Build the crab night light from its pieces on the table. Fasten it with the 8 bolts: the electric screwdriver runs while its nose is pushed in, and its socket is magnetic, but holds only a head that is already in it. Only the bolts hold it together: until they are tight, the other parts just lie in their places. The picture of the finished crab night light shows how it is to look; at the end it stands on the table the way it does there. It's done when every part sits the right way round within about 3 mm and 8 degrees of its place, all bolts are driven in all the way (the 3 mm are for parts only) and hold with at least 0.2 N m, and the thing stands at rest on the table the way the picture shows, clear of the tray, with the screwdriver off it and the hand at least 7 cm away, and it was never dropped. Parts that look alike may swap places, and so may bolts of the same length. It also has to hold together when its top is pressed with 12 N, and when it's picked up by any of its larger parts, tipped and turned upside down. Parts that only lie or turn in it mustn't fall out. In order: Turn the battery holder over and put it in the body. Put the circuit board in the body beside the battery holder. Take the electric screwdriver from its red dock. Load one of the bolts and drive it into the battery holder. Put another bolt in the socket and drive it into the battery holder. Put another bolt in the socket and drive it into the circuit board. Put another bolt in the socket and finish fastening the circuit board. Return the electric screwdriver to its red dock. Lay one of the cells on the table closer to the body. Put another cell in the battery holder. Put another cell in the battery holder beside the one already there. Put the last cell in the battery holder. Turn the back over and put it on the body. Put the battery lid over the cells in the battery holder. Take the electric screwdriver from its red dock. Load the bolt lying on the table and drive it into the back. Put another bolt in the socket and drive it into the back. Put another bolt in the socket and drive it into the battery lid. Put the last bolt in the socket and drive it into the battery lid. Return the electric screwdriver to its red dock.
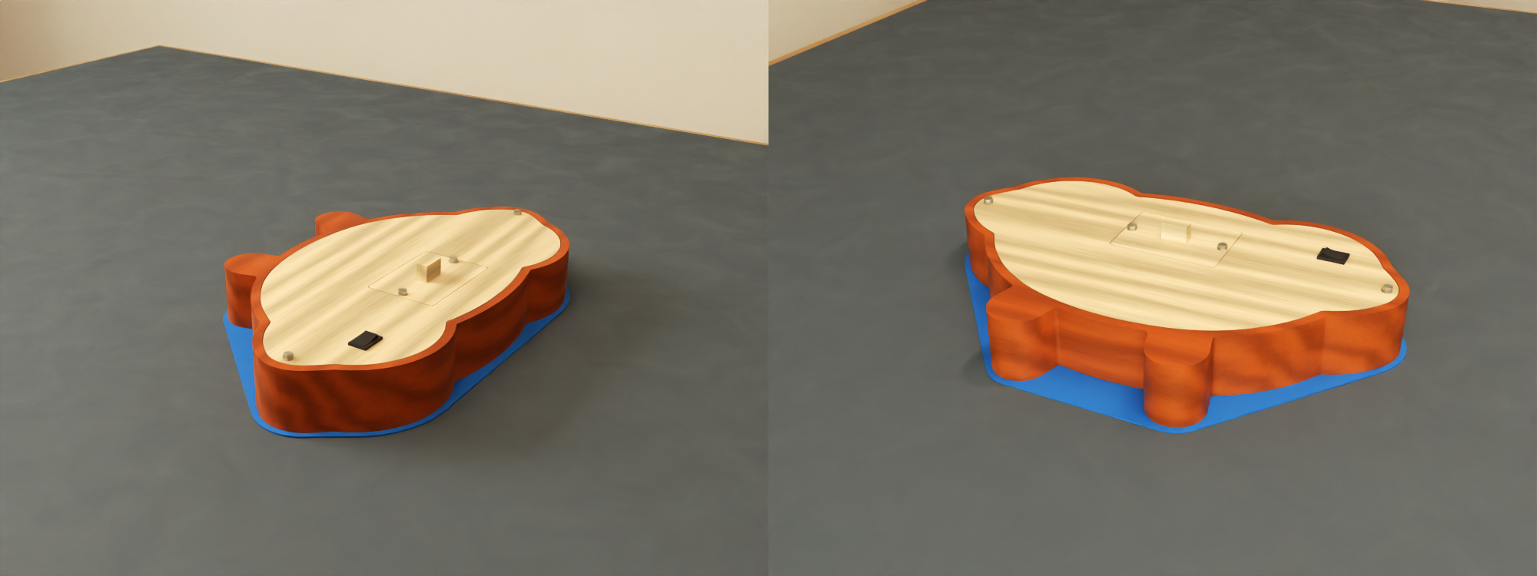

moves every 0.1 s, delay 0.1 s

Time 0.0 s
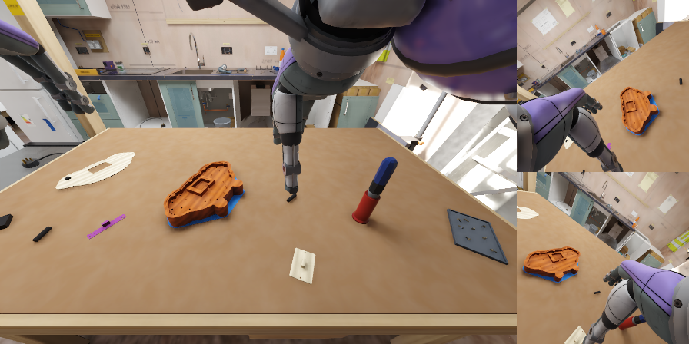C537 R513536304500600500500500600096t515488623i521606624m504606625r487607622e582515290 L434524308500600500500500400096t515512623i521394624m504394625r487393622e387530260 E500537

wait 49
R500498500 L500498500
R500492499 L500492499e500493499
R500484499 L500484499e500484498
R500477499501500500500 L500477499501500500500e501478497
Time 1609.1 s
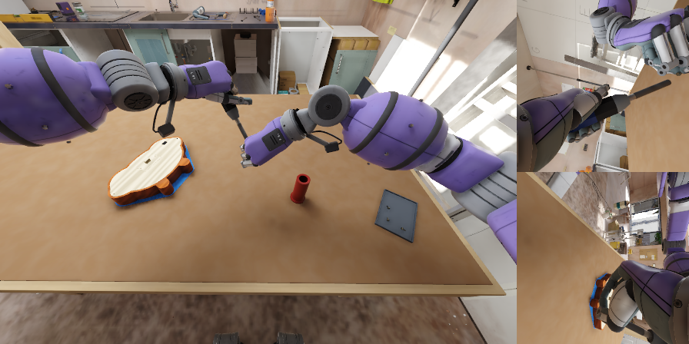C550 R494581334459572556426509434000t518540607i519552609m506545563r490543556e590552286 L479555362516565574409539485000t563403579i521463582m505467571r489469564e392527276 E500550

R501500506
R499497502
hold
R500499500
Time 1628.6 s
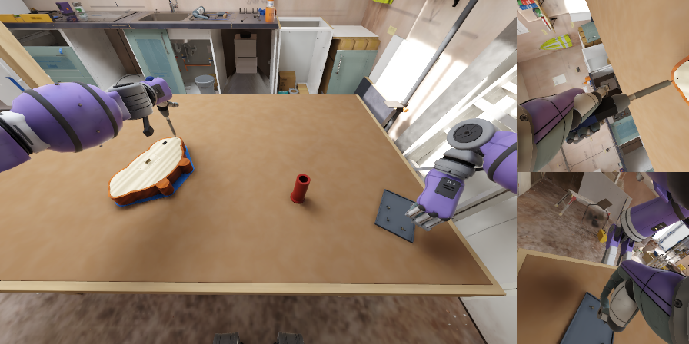C550 R602608301500600500443500418000t516541606i519550608m507543571r490541563e618541255 L408572396428533560435497424000t563403579i521466580m505470568r489471561e399538282 E500550

hold
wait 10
L501502500
L501504500
L501505500
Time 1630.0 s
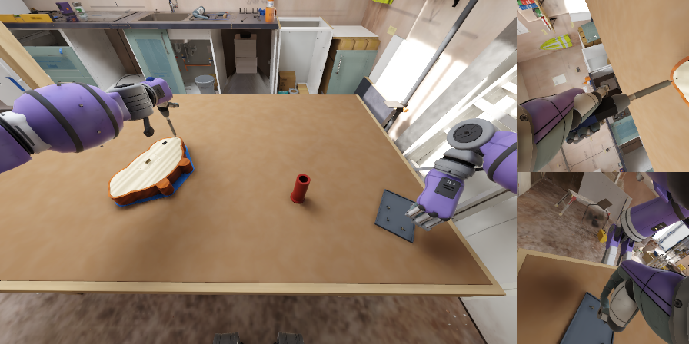C550 R602608301500600500443500418000t516541606i519550608m507543571r490541563e618541255 L408573396428533560435497424000t563403579i521466580m505470568r489471561e399538282 E500550

L501503500
L501502500
L500501500
L500501500
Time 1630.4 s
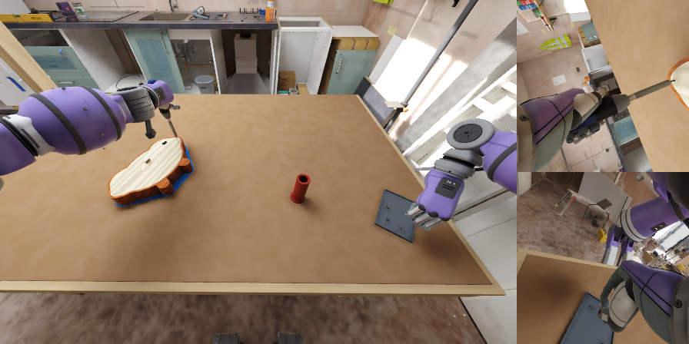C550 R602608301500600500443500418000t516541606i519550608m507543571r490541563e618541255 L408574396428533560435497424000t563403579i521466580m505470568r489471561e399539282 E500550

L500502500
L500502500
L500502499
L500501499
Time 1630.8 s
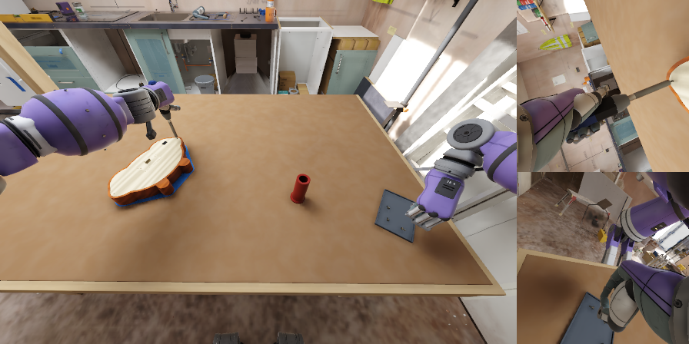C550 R602608301500600500443500418000t516541606i519550608m507543571r490541563e618541255 L408575396428533560435497424000t563403579i521466580m505470568r489471561e400540282 E500550

Lr500498496
hold
hold
hold
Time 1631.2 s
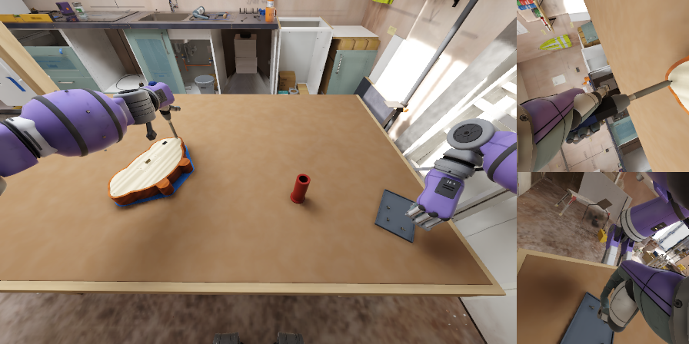C550 R602608301500600500443500418000t516541606i519550608m507543571r490541563e618541255 L408576396428533560435497424000t563403579i521466580m505470568r489471560e399540282 E500550

hold
hold
hold
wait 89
R499506501t501498501i500502500r500500501
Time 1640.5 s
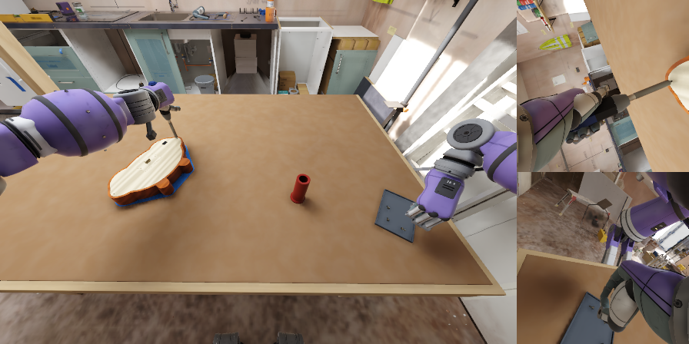C550 R602608301500600500443500418000t516541606i519550608m507543571r490541563e618541255 L408576396428533560435497424000t563403579i521466579m505470568r489471560e399540282 E500550

R497513503t501493502i499508500m499500502r500500502
R497520503t501489501i498513500r500500503
R499523502t501489501i499512500m500500502
R499520500i499507500m500500502
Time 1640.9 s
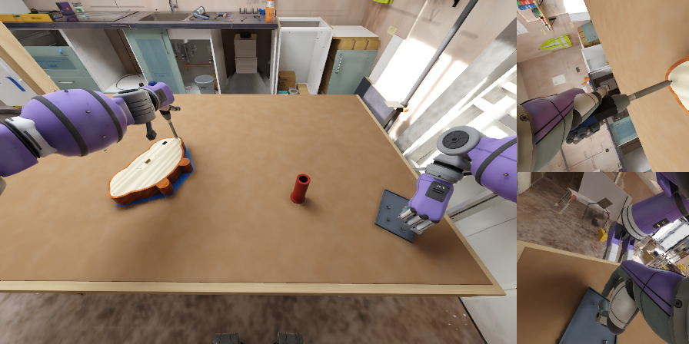C550 R602613302500600500443500418000t517536607i519557608m506543572r490541565e617544256 L408576396428533560435497424000t563403579i521466579m505470568r489471560e399540282 E500550

R500515500t500497500
R500512499
R500510500
R500506500
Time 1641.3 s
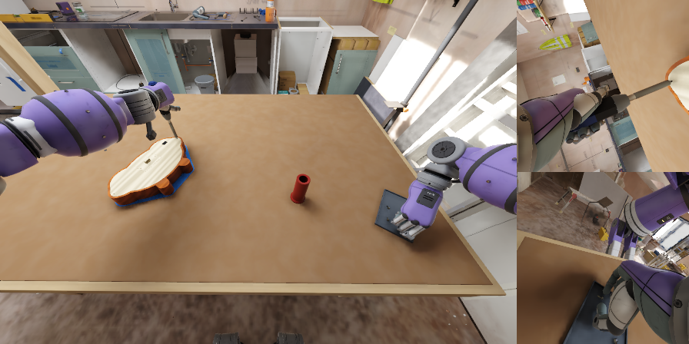C550 R601620302500600500443500418010t518529607i518564608m506543574r490541566e616547258 L408576396428533560435497424000t563403579i521466579m505470568r489471560e399540282 E500550

hold
hold
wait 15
R501500499
hold
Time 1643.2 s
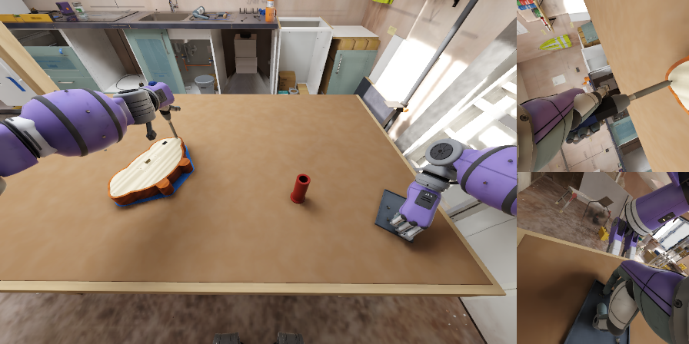C550 R601622302500600500443500418010t517529607i518564608m506543574r490541566e615547258 L408576396428533560435497424000t563403579i521466579m505470568r489471560e399540282 E500550

R502501500
R503501501
R503500503
R503499504
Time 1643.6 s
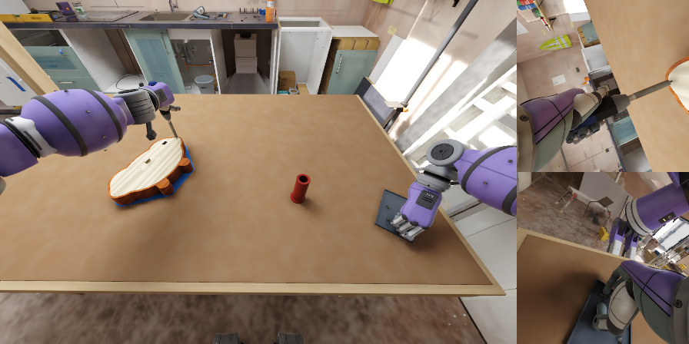C550 R602622302500600500443500418010t517529607i518564608m506543574r490541566e615548258 L408576396428533560435497424000t563403579i521466579m505470568r489471560e399540282 E500550

R503500505
R503500505
R502500504
hold
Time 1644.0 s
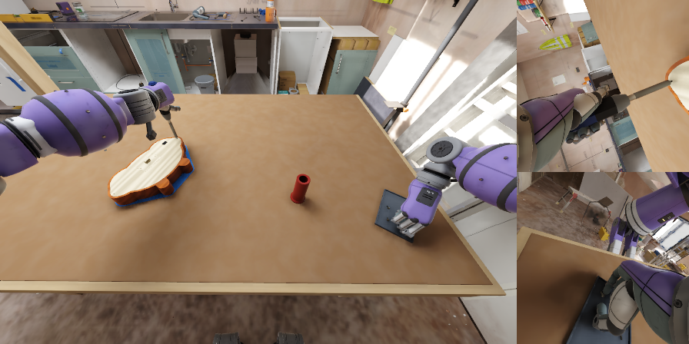C550 R604622304500600500443500418010t517529607i518564608m506543574r490541566e614548260 L408576396428533560435497424000t563403579i521466579m505470568r489471560e399540282 E500550

hold
hold
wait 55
Rt500501500
R500497500500501500500t500503500
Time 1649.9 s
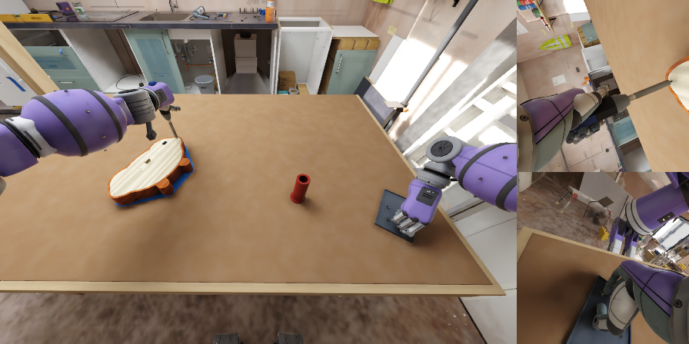C550 R604622305500600500443500418010t517529607i518564608m506543574r490541566e614548260 L408576396428533560435497424000t563403579i521466579m505470568r489471560e399540282 E500550

R499492500500502500500t501505498i501496498m500500499r500500499
R496489500500506500500t501510496i502491496m500500497r500500497
R493491501500512500500t501514493i502486493
R492495502500514500500t501512494i502488495m500500497r500500497
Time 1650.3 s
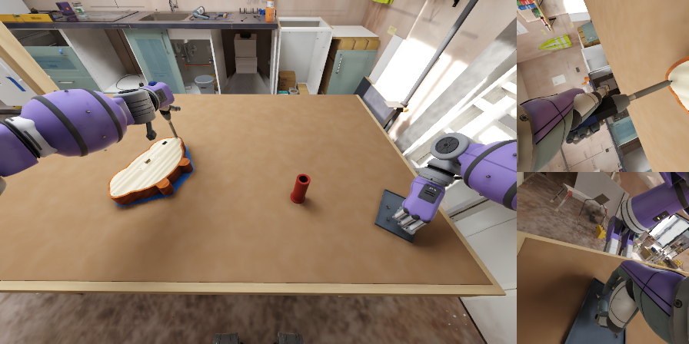C550 R603619305501600500438500422000t518536604i519559605m506543572r490541564e615547259 L408576396428533560435497424000t563403579i521466579m505470568r489471560e399540282 E500550

R493496501500513500500t501508496m500500497r500500497
R495497500500509500500t501505499i501496500m500500497
Rt499492504i498507505m500500502r500500504
R500500500i498507504m500500502
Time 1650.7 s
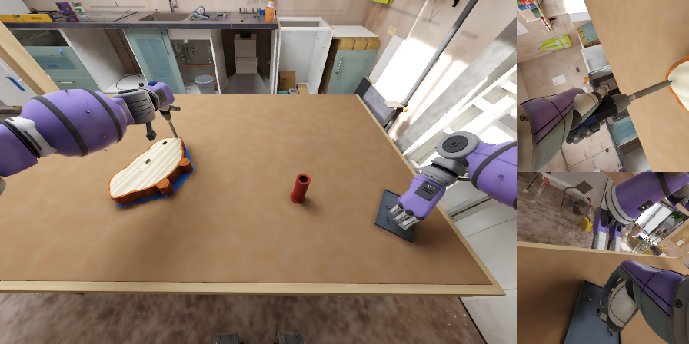C550 R600617305501600500426500433000t519542603i520553604m506543569r490541561e616546257 L408575396428533560435497424000t563403579i521466579m505470568r489471560e399540282 E500550

Ri499506503m500500505
Ri499502501m500500502
Rm500500502
Rm500500501
hold
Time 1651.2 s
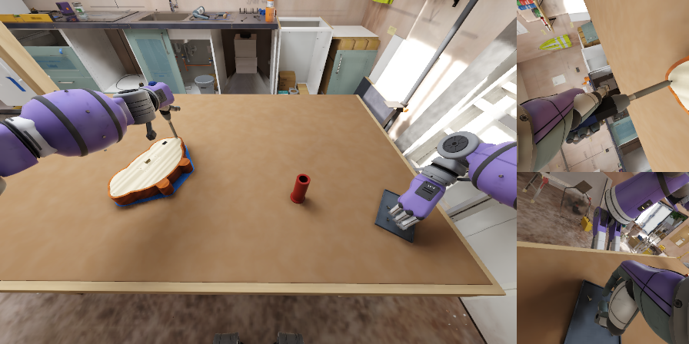C550 R600617305501600500426500433003t518534606i518560608m506543574r490541566e616546257 L408576396428533560435497424000t563403579i521466579m505470568r489471560e399540282 E500550

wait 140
R500500500500502500500t500496500i500505499
R500500500500505500500
R501500499500508500500i500504500
R501499499500512500500
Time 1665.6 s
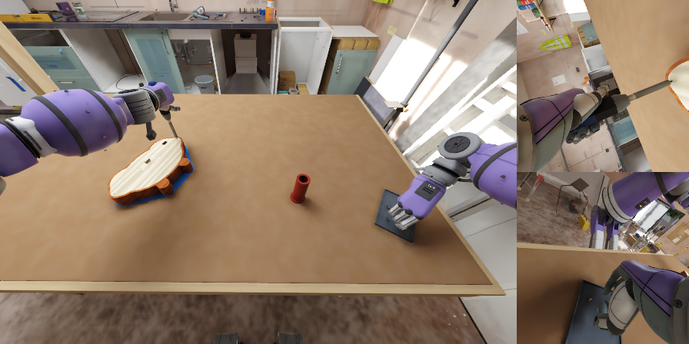C550 R600617305501600500424500435008t517531606i518564607m506543574r490541566e617546256 L408576396428533560435497424000t563403579i521466579m505470568r489471560e399540282 E500550

R501498499501515501500e506493491
R501499499501517501500
R502499499500518500500
R501499499500518500500
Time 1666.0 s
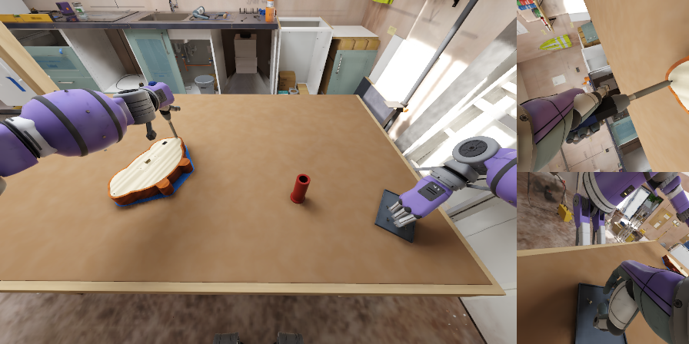C550 R600617305500600500412500453009t517530606i518565608m506543574r490541566e619544252 L408576396428533560435497424000t563403579i521466579m505470568r489471560e399540282 E500550

R501499499500517500500 Li501500493
R501499499500518500500
R501499499500517500500
R501499499501518500500 Lm500498494
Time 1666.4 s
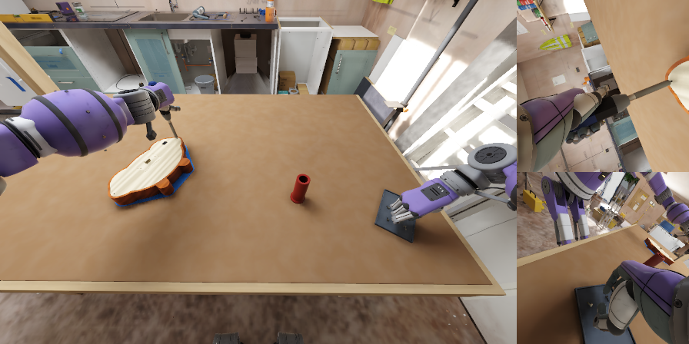C550 R601616305501600499402501482009t517530606i518565608m506543574r490541566e621542247 L408576396428533560435497424000t563403579i521466579m505470567r489471560e399540282 E500550

R501499499501518501500 Lr499498496
R501499499500518501500
R501499499500517500500
R501498500501517500500 Lr500498496
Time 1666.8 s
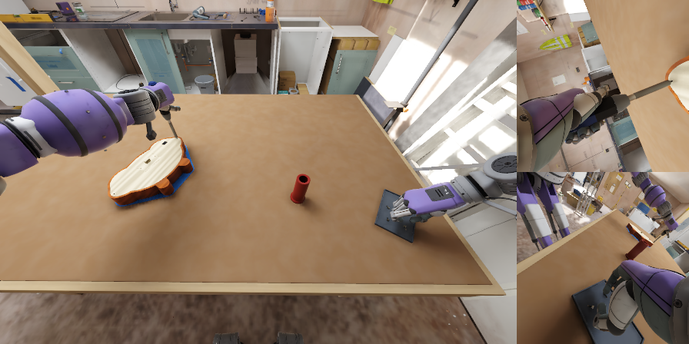C550 R601616305500600499400500509009t517530606i518565608m506543574r490541566e623538241 L408576396428533560435497424000t563403579i521467579m505470567r489471560e399540282 E500550

R501498499500518500500
R501499499500518500500
R501500499501517500500
R501500498501517501500
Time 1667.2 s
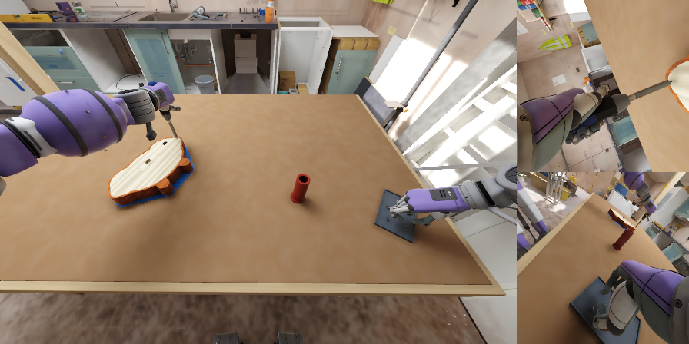C550 R602616305501600500406501534009t517530606i518565608m506543574r490541566e625534235 L408576396428533560435497424000t563403579i521467579m505470567r489471559e399540282 E500550

R501499498500518501500
R501499499500518500500
R501499500500517500500
R501499499500517500500
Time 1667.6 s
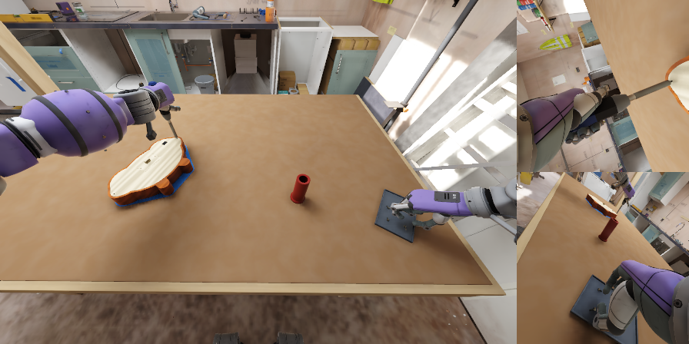C550 R602615304500600500419500558009t517530606i518565608m506543574r490541566e626530230 L408576396428533560435497424000t563403579i521467579m505470567r489471559e399540282 E500550

R501500499501518500500
R501499499501518500500
R501500499500515500500
R500503499500512500500
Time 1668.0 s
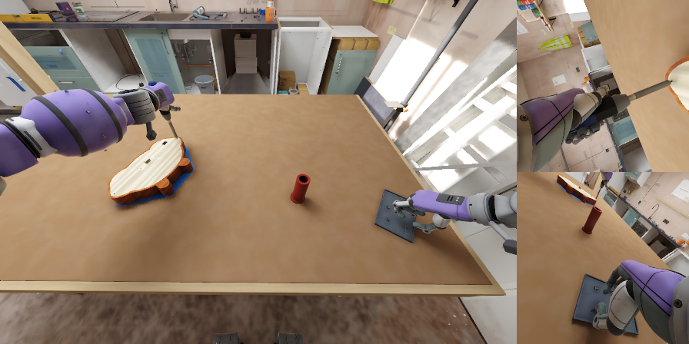C550 R603615304500600500437500578009t517530606i518565608m506543574r490541566e626526226 L408576396428533560435497424000t563403579i521467579m505470567r489471559e399540282 E500550

R500508500500508500500
R501512500500504500500
R501513500
R500511500
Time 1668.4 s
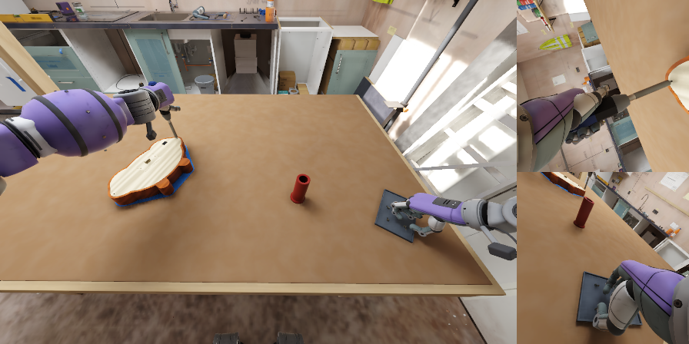C550 R603618304500600500445500584009t517530606i518565608m506543574r490541566e626526226 L408576396428533560435497424000t563403579i521467579m505470567r489471559e400540282 E500550

R500508500
R501504500
hold
hold
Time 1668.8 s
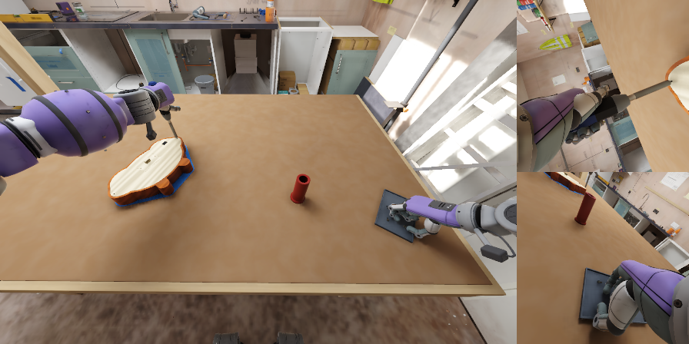C550 R603622304500600500445500584009t517530606i518565608m506543574r490541566e626528228 L408576396428533560435497424000t563403579i521467579m505470567r489471559e399540282 E500550

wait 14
R499500499
R498500500
R498500502
R497500504
R497500504
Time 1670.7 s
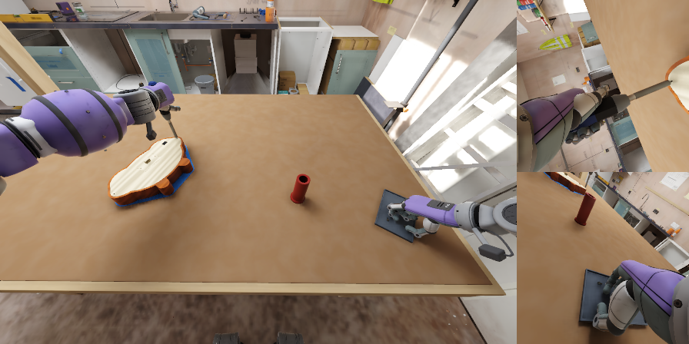C550 R602622305500600500445500584009t517530606i518565608m506543574r490541566e626528228 L408576396428533560435497424000t563403579i521467579m505470567r489471559e399540282 E500550

R497501503
R498500503
R497500504
R497500504
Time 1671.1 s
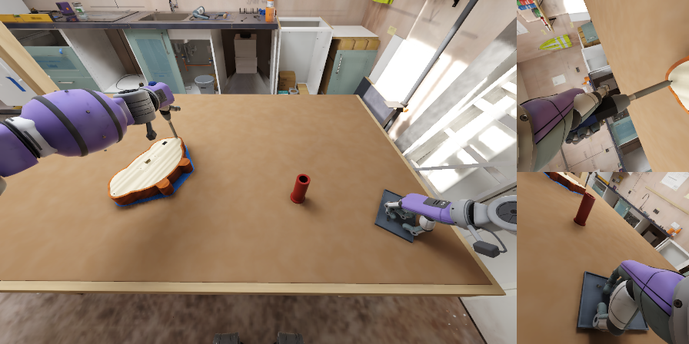C550 R601622306500600500445500584009t517530606i518565608m506543574r490541566e626529229 L408576396428533560435497424000t563403579i521467579m505470567r489471559e399540282 E500550

R498500503
hold
hold
hold
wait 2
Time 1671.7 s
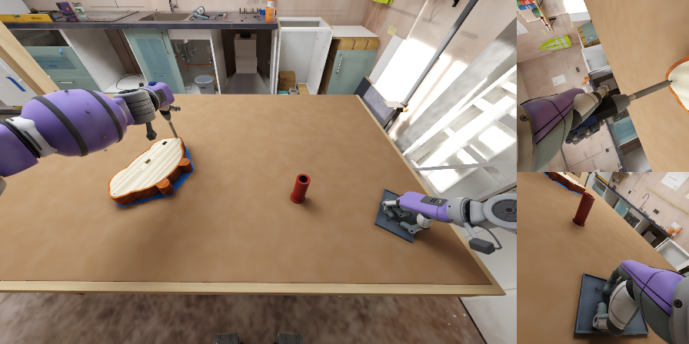C550 R600622307500600500445500584009t517530606i518565608m506543574r490541566e626530229 L408576396428533560435497424000t563403579i521467579m505470567r489471559e399540282 E500550

hold
hold
hold
hold
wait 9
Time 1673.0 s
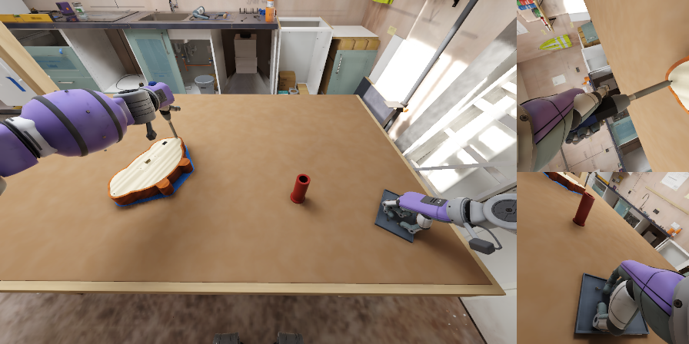C550 R600622307500600500445500584009t517530606i518565608m506543574r490541566e626530229 L408576396428533560435497424000t563403579i521467579m505470567r489471559e399540282 E500550

hold
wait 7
R500499500t500504500i500496500
R500494500500499500500t500502499i500497499
R500491501500496500500t501508497i501493497m500500498r500500498
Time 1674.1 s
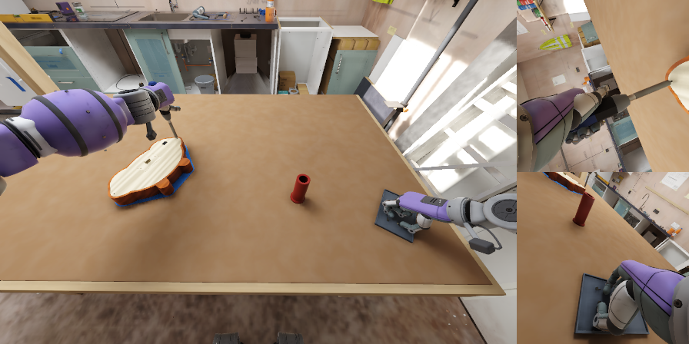C550 R600621307500600500445500583007t517531606i518563608m506543574r490541566e626530229 L408576396428533560435497424000t563403579i521467579m505470567r489471559e399540282 E500550

R501494501500490500500t501512494i502489494m500500497r500500497
R501497501500485500500t501514493i502488493m500500497
R500498501500483500500t501510496i502491496m500500497r500500497
R501498501500483500500t499493503i498506505m500500499r500500499
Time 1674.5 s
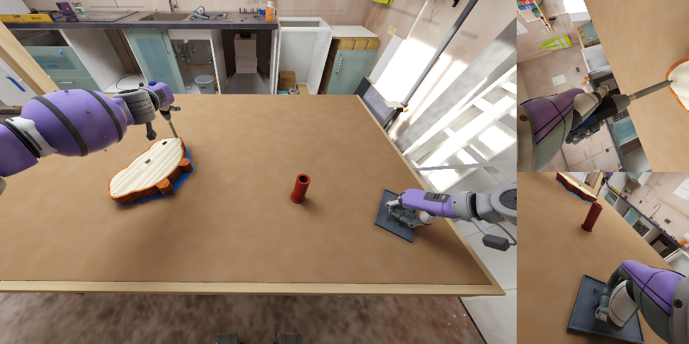C550 R600619308500600500434500575000t518541602i520554603m506543571r490541563e626530230 L408576396428533560435497424000t563403579i521467579m505470567r489471559e399540282 E500550

R501498501500482500500t499492504m500500502r500499503
R501499501500482500500i498506504m500500504
R501499501500482500500m500500502
R501499501500482500500m500500502
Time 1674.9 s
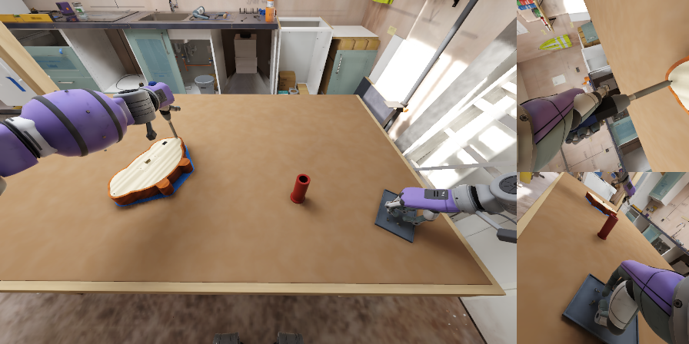C550 R601618308500600500415500552002t517535606i518559608m506543573r490540565e625534233 L408576396428533560435497424000t563403579i521467579m505470567r489471559e399540282 E500550

R501499502500482500500m500501501
R501499502499482500500e497507514
R501499501499482500500
R501498501500482500500
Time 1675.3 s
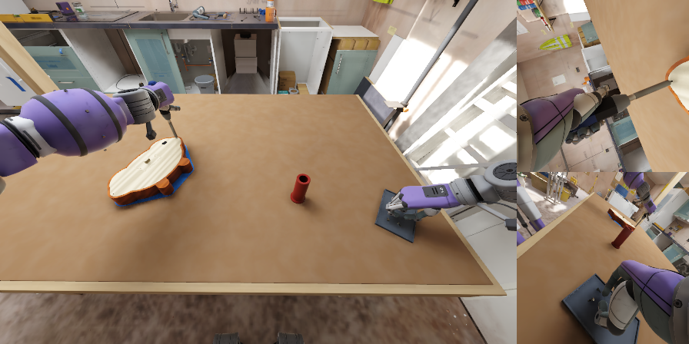C550 R601617309500600500404500527003t517534606i518560608m507544574r490540565e624537239 L408575396428533560435497424000t563403579i521467579m505470567r489471559e399540282 E500550

R501499500500483499500
R500499501500484499500
R501500500500486500500
R501500500500490500500
